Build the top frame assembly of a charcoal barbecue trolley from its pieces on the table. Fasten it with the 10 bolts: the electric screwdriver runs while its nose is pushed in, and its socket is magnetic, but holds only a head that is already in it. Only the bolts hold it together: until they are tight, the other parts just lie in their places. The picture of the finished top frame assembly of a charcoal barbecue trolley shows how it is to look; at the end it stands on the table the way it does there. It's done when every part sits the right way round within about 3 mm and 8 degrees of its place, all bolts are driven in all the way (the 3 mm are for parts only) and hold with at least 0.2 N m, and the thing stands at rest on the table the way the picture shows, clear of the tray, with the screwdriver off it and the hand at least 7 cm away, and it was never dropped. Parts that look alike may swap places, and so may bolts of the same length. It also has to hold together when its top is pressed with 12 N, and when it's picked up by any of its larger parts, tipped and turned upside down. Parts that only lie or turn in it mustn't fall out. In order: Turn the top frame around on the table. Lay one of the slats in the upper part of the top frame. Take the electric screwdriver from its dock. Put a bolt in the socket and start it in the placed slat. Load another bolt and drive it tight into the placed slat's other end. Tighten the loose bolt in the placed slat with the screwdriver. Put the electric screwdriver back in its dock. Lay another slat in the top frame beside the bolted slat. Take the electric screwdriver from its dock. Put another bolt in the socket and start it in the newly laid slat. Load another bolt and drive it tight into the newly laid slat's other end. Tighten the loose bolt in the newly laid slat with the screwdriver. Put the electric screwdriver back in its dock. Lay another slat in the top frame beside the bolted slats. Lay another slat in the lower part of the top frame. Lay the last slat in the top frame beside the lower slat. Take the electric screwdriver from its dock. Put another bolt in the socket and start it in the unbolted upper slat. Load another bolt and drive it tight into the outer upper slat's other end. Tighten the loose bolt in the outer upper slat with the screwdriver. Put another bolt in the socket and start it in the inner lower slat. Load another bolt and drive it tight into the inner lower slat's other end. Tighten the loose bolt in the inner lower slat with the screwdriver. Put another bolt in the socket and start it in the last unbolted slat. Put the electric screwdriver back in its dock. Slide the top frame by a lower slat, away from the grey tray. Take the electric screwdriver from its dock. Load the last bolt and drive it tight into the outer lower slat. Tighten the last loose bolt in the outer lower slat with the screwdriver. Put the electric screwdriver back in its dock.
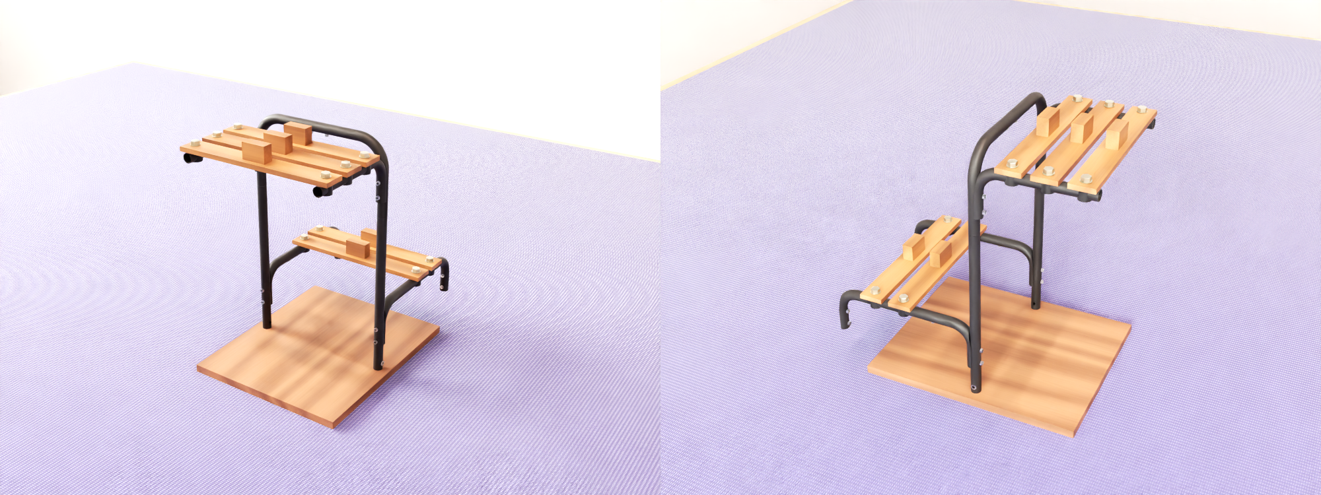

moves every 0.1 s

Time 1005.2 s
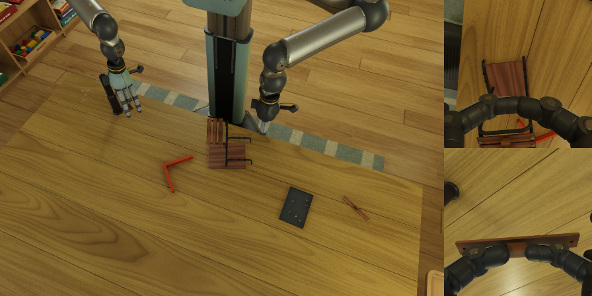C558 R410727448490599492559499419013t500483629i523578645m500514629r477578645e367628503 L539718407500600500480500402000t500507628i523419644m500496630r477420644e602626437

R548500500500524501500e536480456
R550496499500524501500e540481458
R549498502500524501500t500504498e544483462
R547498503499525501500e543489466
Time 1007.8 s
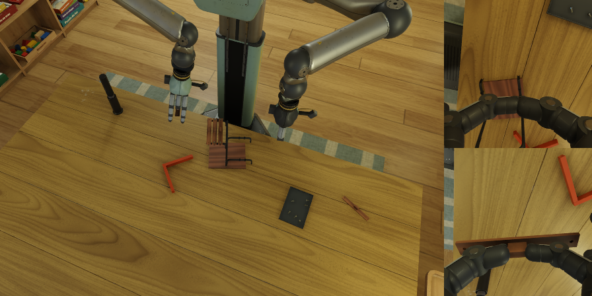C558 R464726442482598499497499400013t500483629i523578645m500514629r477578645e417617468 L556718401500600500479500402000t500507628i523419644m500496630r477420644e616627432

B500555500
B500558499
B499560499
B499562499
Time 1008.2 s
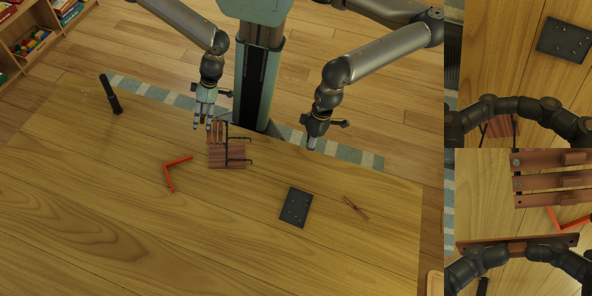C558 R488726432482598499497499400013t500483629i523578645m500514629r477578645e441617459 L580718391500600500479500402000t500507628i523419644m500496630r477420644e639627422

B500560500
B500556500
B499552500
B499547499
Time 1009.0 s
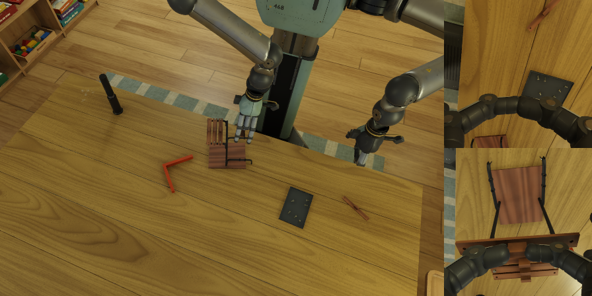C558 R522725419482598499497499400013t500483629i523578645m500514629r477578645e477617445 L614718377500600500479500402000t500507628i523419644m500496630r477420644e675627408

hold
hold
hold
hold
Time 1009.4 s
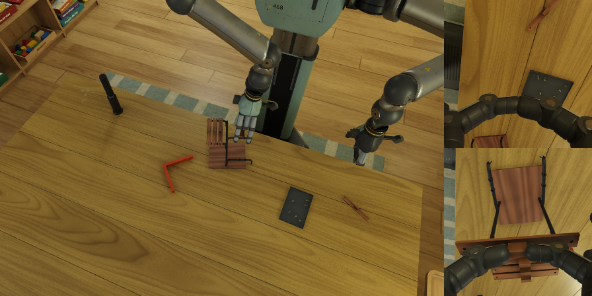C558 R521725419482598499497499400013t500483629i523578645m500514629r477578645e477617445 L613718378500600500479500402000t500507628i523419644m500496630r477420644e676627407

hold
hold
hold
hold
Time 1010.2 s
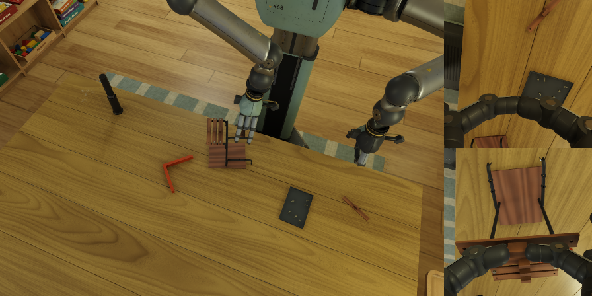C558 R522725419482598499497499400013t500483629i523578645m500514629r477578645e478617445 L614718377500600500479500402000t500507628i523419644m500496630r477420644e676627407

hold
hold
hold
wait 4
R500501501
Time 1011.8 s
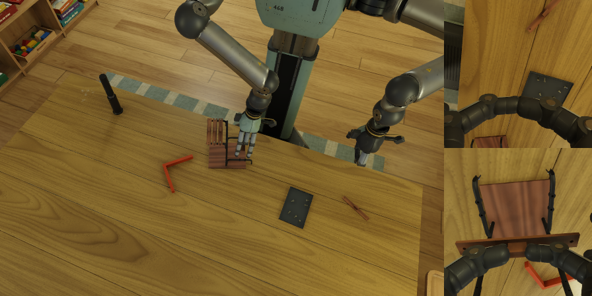C558 R523750417482598499498499400013t500483629i523578645m500514629r477578645e482634441 L614718377500600500479500402000t500507628i523419644m500496630r477420644e677628407

R497534500 Le498498498
R496529501e497531503
R496521501e495528506
R495517503 Le498501498
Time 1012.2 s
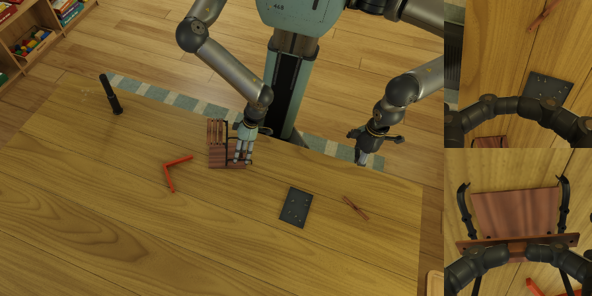C558 R521761417482598499498499400013t500483629i523578645m500514629r477578645e481647442 L614718377500600500479500402000t500507628i523419644m500496630r477420644e676627407

R496508500t500505498
R497505501
R499500500
Rm500493497
Rt500504498
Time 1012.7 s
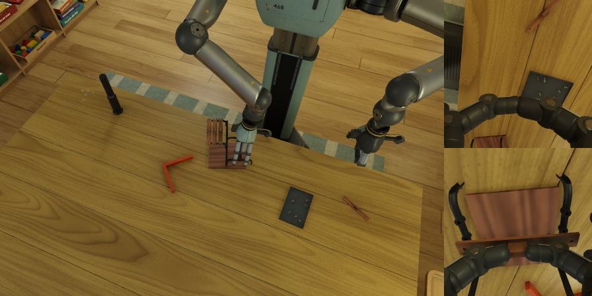C558 R521764417482598499498498400013t500484629i523578645m500514629r477578645e480649443 L614718377500600500479500402000t500507628i523419644m500496630r477420644e676627407

hold
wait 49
R500500502
R500502503
R500504503
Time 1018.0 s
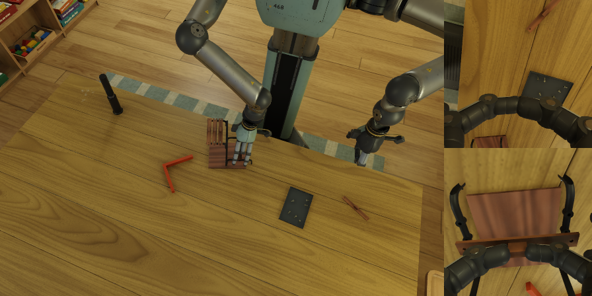C558 R521764418482598499498498400013t500484629i523578645m500514629r477578645e480650443 L614718377500600500479500402000t500507628i523419644m500496630r477420644e676627407

R500505503
R500504503
R500503502
hold
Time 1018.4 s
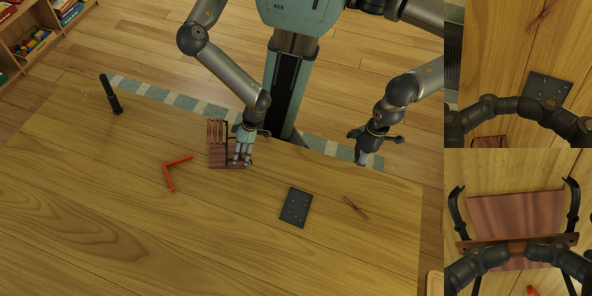C558 R521766418482598499498498400013t500484629i523578645m500514629r477578645e480651443 L614718377500600500479500402000t500507628i523419644m500496630r477420644e676627407

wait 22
Rt500503499m500495498
Rt500501500m500498500
Rt500499500m500501500
hold
Rt500499499m500501499
Rt500498500i500505498m500502500r500505498 Lm500504498
Rt500495500i500510495m500505500r500510495
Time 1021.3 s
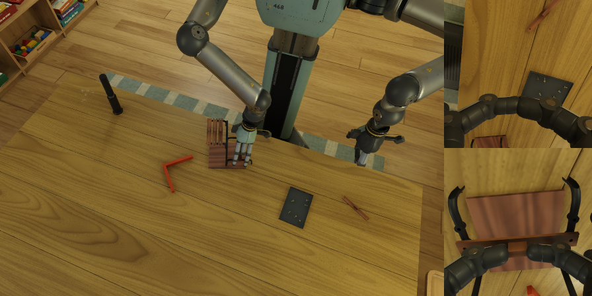C558 R521766418482598499498498400016t500482629i523579645m500516630r477579645e480651443 L614718377500600500479500402000t500507627i523419644m500496630r477420644e676627407

Rt500495500i500516491m500505501r500514492
Ri500515491m500504501r500516489
Ri500513491
Ri500508493r500510492
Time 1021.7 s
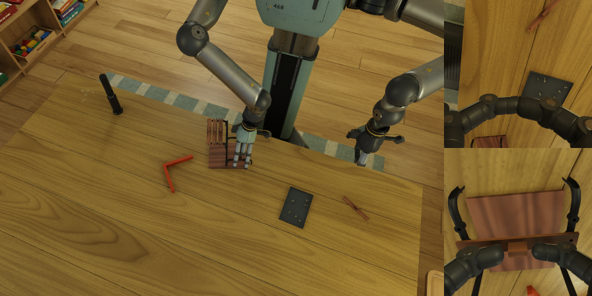C558 R521766418482598499498498400025t500478629i523597634m500520630r477596635e480651443 L614718377500600500479500402000t500507627i523419644m500496630r477420644e676627407

Ri500505495m500501500
Ri500504497r500504497
Rr500502498
Rr500501499
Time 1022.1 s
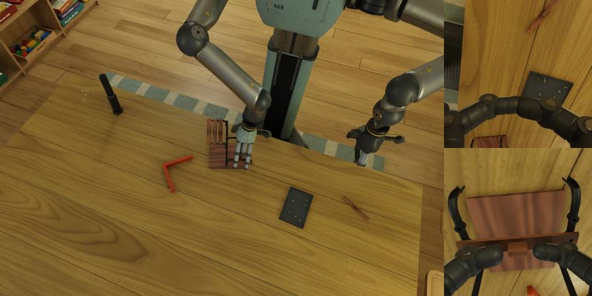C558 R521766418482598499498498400027t500477629i523601631m500521631r477602630e480651443 L614718377500600500479500402000t500507627i523419644m500496630r477420644e676627407

hold
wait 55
Lt500499500m500503499
R500496502 L501502500500498500500t500498500i500499500m500504498r500499500
R500492502 L503507499499496501500e500500500
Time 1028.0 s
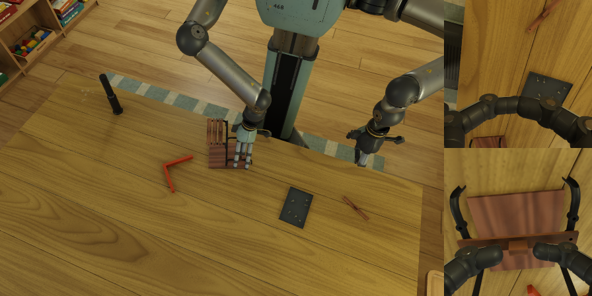C558 R521765418482598499498498400027t500477629i523603629m500521631r477602629e480651443 L614719377500600500481500402000t500507628i523419644m500496630r477419643e676627407

R499485501500499500500 L506515496499492501500t500499499i500496498m500502498r500496498
R499478501 L509522493499488502500t500500501i500488493m500500499r500487493
R497470502 L512530490499485503500t500505501i500487491m500495500r500481487
R494463503500499500500t500499500m500501500 L515533488498482504500t500502501i500487491m500497501r500484488
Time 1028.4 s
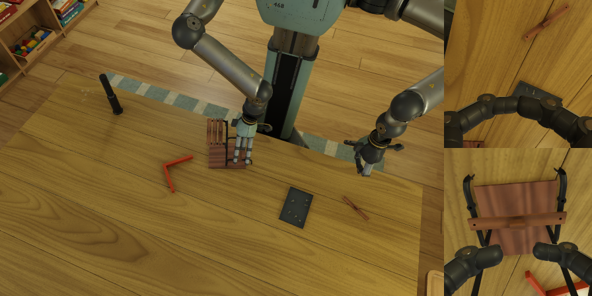C558 R520755418482598498499498400027t500477629i523603629m500521631r477602629e478645443 L618730373497600499500499400000t500509628i523408637m500493630r477404635e679631408

R490458504501498499500 L516537488498480504500t500505501i500489491m500495501
R488455506501497499500e484467508 L516538488498480504500t500501500i500492493m500498500r500493494
R486453507501497500500e489455508 L516537488498480504500t500504500m500496500r500496496e503514503
R486453506501497500500t500499500m500501500e490453510 L517537487498480505500t500501500m500499500r500496496
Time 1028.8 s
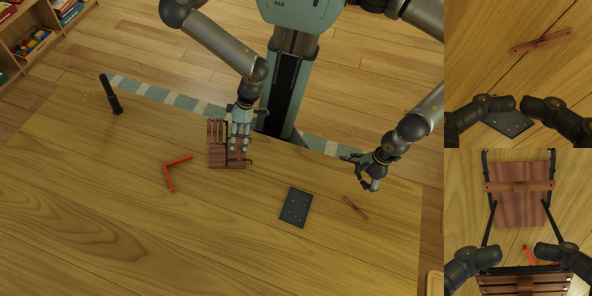C558 R515735420483599498503499400028t500476629i523603629m500522631r477602629e471629446 L626748367492600495530498405004t500512629i523398629m500490631r477399630e681637410

R481460509502496500500 L517538488499481505500t500504500m500496500r500498498
R475464511501495499500e478469523 L515535486499481505500t500501500m500499500r500499499e497513498
R466475516502492499500t500498501m500502500 L513533489499482504500t500504500m500496500
R460484520502490499500t500499501m500501500e469484532 L510527491500485504500t500501500m500499500
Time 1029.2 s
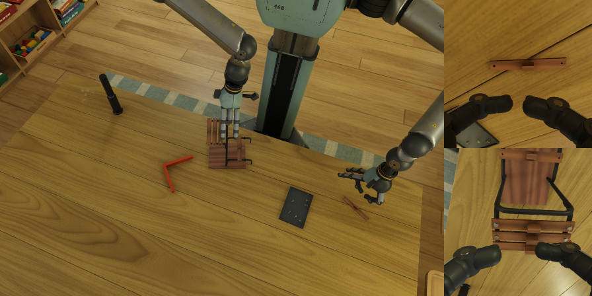C558 R503722425484599499513501401031t500475629i523603629m500524631r477602629e461616456 L632763361487599492555500417010t500514629i523398629m500487631r477398629e681644411

R456490522502490498500t500496500m500503500 L508520494500489503500t500504500m500496500
R455493522502490498500t500499500m500501500 L505513497499493502500t500507500m500494500
R455495522502489499500t500496500m500503500e469497541 L503506499t500510500m500491500
R455496523502489499500t500499500m500501500 Lt500509500m500492500
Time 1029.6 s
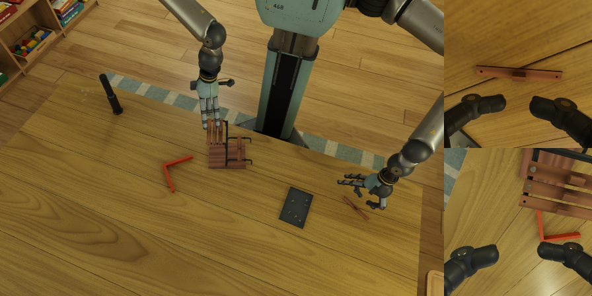C558 R484719434487599498529502404036t500473629i523603629m500526631r477602629e446613474 L634768359485598490562502422024t500521629i523398629m500480631r477398629e680647411

R457496522502489499500t500496500m500503500 L500499501500500500500
R457496521502489499500t500499500m500500499
R455496521502489499500t500497500m500503500e481503546
R453495521501489499500t500499500m500501500
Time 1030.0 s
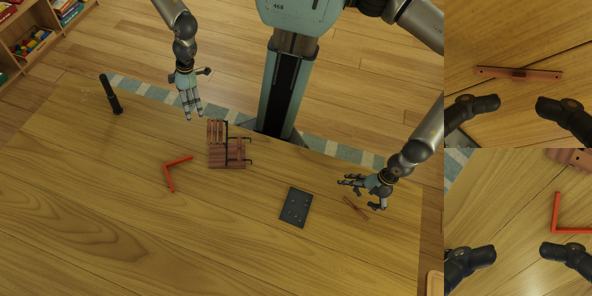C558 R465718443490599499545504411040t500470629i523603629m500528631r477602629e435614495 L634768360485598490562502422032t500525628i523398629m500476631r477398629e680647411

R452494521501489498500t500497500m500504500
R452495521502489498500t500499500m500501500
R454496523502489499500t500496500m500503500e494509540
R456495523501489499500t500499501m500500501
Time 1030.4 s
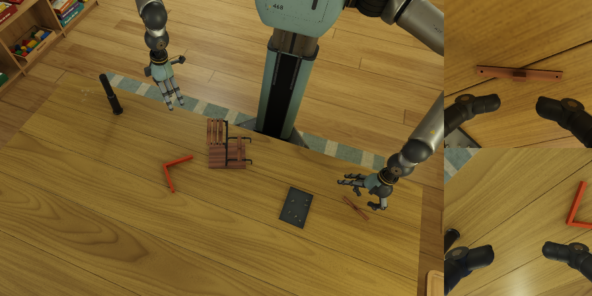C558 R444716452493600499559504419045t500468629i523603629m500530631r477602629e430619516 L634768360485598490562502422032t500526629i523398629m500476631r477398629e680647411

R456493522501489499500t500496502m500503502 L500499501
R455494520501489499500t500498502m500500499
R455496521501489499500t500497502m500503502
R456497522501489500500t500497503e501509520
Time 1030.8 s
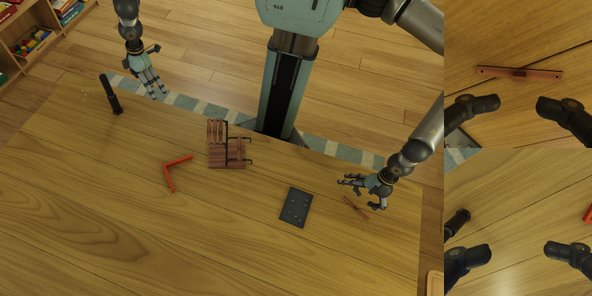C558 R425714461496600499572503430049t500465631i523603629m500532632r477602629e429625531 L634768360485598490563502422032t500526629i523398629m500476631r477398629e680647411

R457498522501489500500t500495505m500506506
R457500522501489499500t500497505m500501501
R457501522501489499500t500497504m500503504
R456501522501488499500t500499503m500499500
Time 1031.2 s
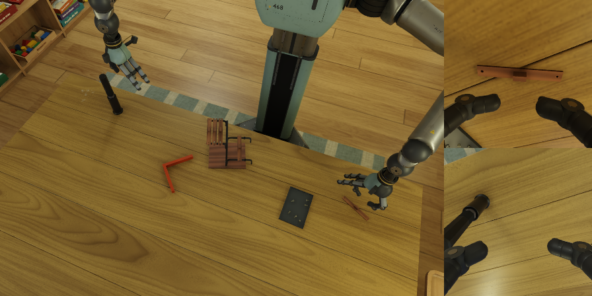C558 R406714470498600500582502443058t500461637i523603629m500537637r477602629e430629538 L634768360485598490562502422032t500526629i523398629m500476631r477398629e680647411

R456501522501488499500t500498502m500503504
R456501523500489499500t500499502m500501501
R459500521500490500500t500498502m500504505
R465499518500491500500m500501502
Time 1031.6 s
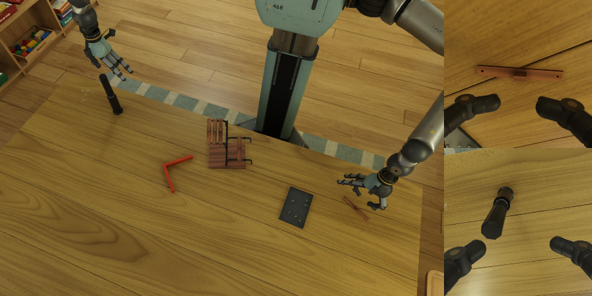C558 R387715479500600500590500457064t500458640i523603629m500540640r477602629e430630537 L634768360486598490562502422032t500526629i523398629m500476631r477398629e680647411

R473499513500493500500t500498502m500503504
R484499509501495500500t500498503m500503504
R493498505m500503504
hold
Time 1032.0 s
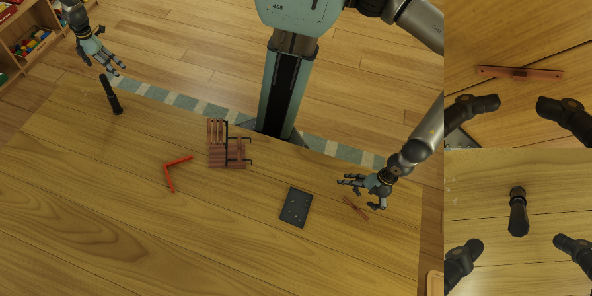C558 R380714482501600500593499463070t500455643i523603629m500543645r477602629e429628533 L634768360486598490562502422032t500526629i523398629m500476631r477398629e680647411

R501499501t500500501
R501499501
hold
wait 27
L500500500
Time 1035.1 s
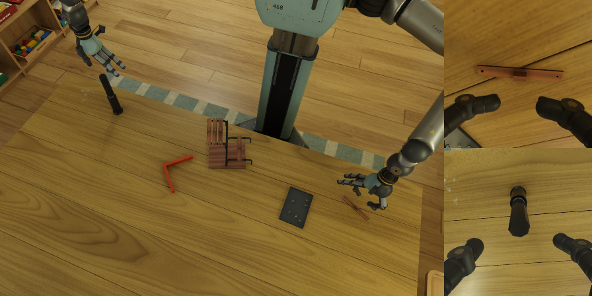C558 R380715482501600501593500462070t500455644i523603629m500543645r477602629e429628533 L634768360486598490562502422032t500526629i523398629m500476631r477398629e680647411

L500502500
L499506499
L499511498
L498514497t500499500m500501500
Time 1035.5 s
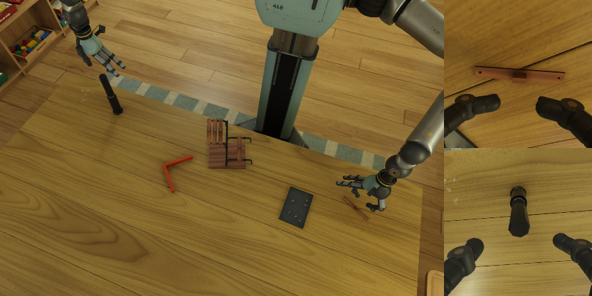C558 R380714482501600500593500462070t500455644i523603629m500543645r477602629e429628533 L633771359486599490563502422032t500526629i523398629m500476631r477398629e678649409

L497517497
L497519499
L497517499m500501500
L499515500500499500500
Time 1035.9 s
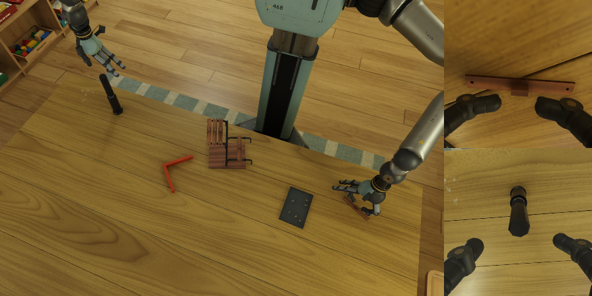C558 R380715482501600501593500462070t500455644i523603629m500543645r477602629e429628533 L632779358486599491562502422030t500525629i523398629m500477631r477398629e674653407

L500511500t500498499i500501501m500504498r500502502
L501508500t500499500i500500501m500501500r500499500
L501504501
L501502501
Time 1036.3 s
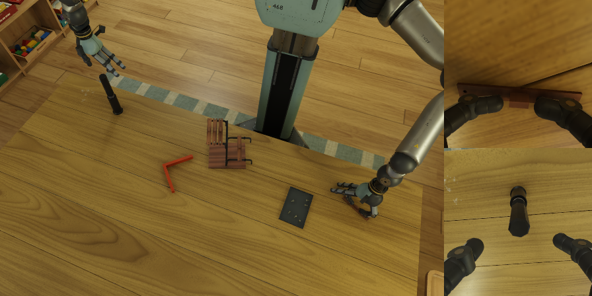C558 R380715482501600501593500462070t500455644i523603629m500543645r477602629e429628533 L632783358486599491563502422028t500524628i523397629m500479630r477397629e672656406

L501501501m500499500
hold
hold
hold
Li500500499
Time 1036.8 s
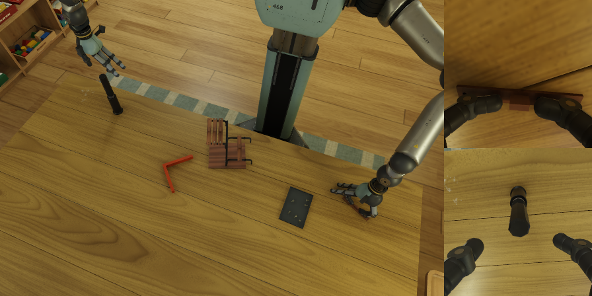C558 R380715482501600501593500462070t500455644i523603629m500543645r477602629e429628533 L632783358486599491563502422028t500524629i523398630m500478630r477399630e672656406

hold
Li500499499
hold
Li500497498
Li500497497
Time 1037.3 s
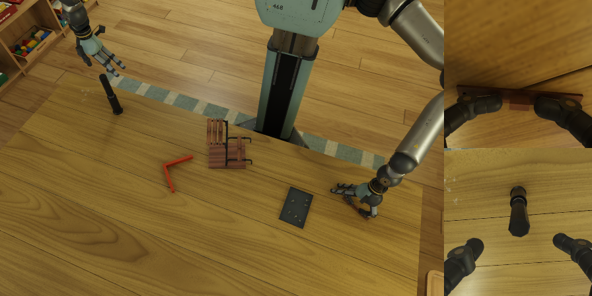C558 R380715482501600501593500462070t500455644i523603629m500543645r477602629e429628533 L632783358486599491563502422028t500524629i523399631m500478630r477399630e672656406

Li500498498
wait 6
L501500500
Lt500498500i500502502m500504499r500500499
Lt500496499i500506505m500506498r500503503
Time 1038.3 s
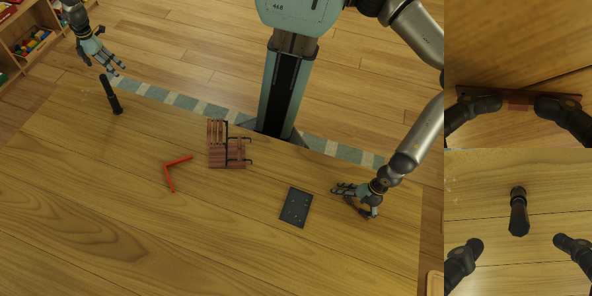C558 R380715482501600501593500462070t500455644i523603629m500543645r477602629e429628533 L632783358486599491563502422027t500524629i523398629m500479630r477399631e672656406

Lt500495498m500507497r500506505
Lt500497499i500506505m500504499r500506505
Lt500496499i500506505m500504499r500506505
Li500506505r500506504
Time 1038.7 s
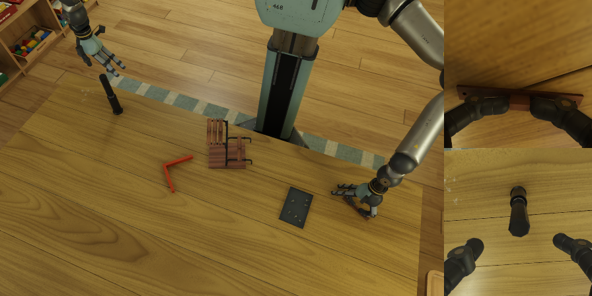C558 R380715482501600501593500462070t500455644i523603629m500543645r477602629e429628533 L632783358486599491563502422017t500520628i523403634m500485628r477406637e672656406

Li500506505m500502500
L501501500t500497500i500507505m500503500r500504502
Lt500497499i500507505r500505503
L501500500t500496499m500505498r500506503
Lt500496499r500506503
